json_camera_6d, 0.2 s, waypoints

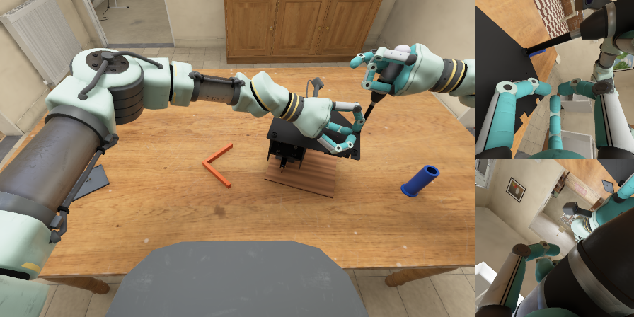R 236 -196 461, -94 -24 23, -33 79 -52, 2, tips 0 0 136, -7 -2 83, 12 -15 81. L 269 -57 515, 93 33 16, 35 -66 -66, 13, tips 0 14 132, 13 -7 132, -13 -7 133. Base. Camera 609, 0 -63 -77
{"right": {"position": [0.236, -0.196, 0.461], "rotation": [0.053, 0.570, 0.820, -0.331, 0.785, -0.524], "gripper": 0.002, "thumb": [0.000, 0.000, 0.136], "index": [-0.007, -0.002, 0.083], "middle": [0.012, -0.015, 0.081]}, "left": {"position": [0.269, -0.057, 0.515], "rotation": [0.111, -0.672, 0.732, 0.351, -0.663, -0.661], "gripper": 0.013, "thumb": [0.000, 0.014, 0.132], "index": [0.013, -0.007, 0.132], "middle": [-0.013, -0.007, 0.133]}, "base": [0.000, 0.000, 0.000]}

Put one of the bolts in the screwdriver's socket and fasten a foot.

{"right": {"position": [0.234, -0.191, 0.467], "rotation": [0.044, 0.571, 0.819, -0.325, 0.784, -0.529], "gripper": 0.000, "thumb": [0.000, 0.000, 0.136], "index": [0.000, 0.000, 0.022], "middle": [-0.022, 0.002, 0.020]}, "left": {"position": [0.270, -0.057, 0.516], "rotation": [0.113, -0.675, 0.729, 0.350, -0.660, -0.665], "gripper": 0.013, "thumb": [0.000, 0.014, 0.132], "index": [0.013, -0.007, 0.132], "middle": [-0.013, -0.007, 0.132]}, "base": [0.000, 0.000, 0.001]}
